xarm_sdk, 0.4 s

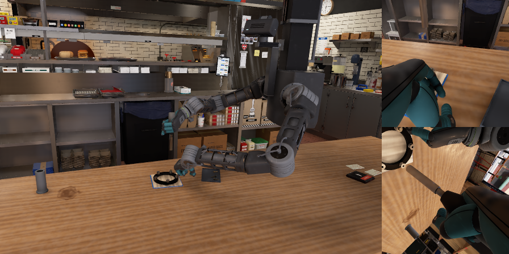R 658 97 252, 97 -2 -25, -7 93 -37, 0, tips 37 65 102, 20 36 71, 5 37 70, -9 34 66. L 505 166 43, -36 -39 -85, -75 67 1, 6, tips 18 -32 107, 18 -62 107, 6 -44 74, -10 -40 66. Base. Camera 564 1396 623, -5 -96 -27, -100 4 3
right.set_servo_cartesian([658.2, 97.4, 252.5, -124.6, 63.5, -123.1])
right.set_gripper_position(0)
right.move_thumb(37.2, 64.7, 102.2)
right.move_index(19.9, 35.9, 70.9)
right.move_middle(5.5, 37.2, 69.9)
right.move_ring(-9.5, 33.6, 65.7)
left.set_servo_cartesian([504.9, 165.9, 43.4, 179.1, -32.3, -131.3])
left.set_gripper_position(52)
left.move_thumb(18.0, -32.0, 106.6)
left.move_index(17.9, -61.9, 107.4)
left.move_middle(6.5, -43.8, 74.0)
left.move_ring(-9.8, -40.0, 65.8)
base.move(0.0, 0.0, 0.0)

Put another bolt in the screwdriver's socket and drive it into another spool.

right.set_servo_cartesian([658.3, 97.4, 253.0, -125.0, 63.4, -123.4])
right.move_thumb(34.0, 74.1, 96.5)
right.move_index(21.4, 45.1, 53.5)
right.move_middle(7.2, 43.3, 49.8)
right.move_ring(-9.3, 41.9, 45.8)
left.set_servo_cartesian([428.4, 131.8, 27.4, 177.7, -19.1, -133.4])
left.set_gripper_position(47)
left.move_thumb(18.1, -32.1, 106.6)
left.move_index(17.9, -61.8, 107.3)
left.move_middle(6.4, -43.6, 73.5)
left.move_ring(-9.8, -40.0, 65.9)
base.move(0.0, -0.1, 0.0)
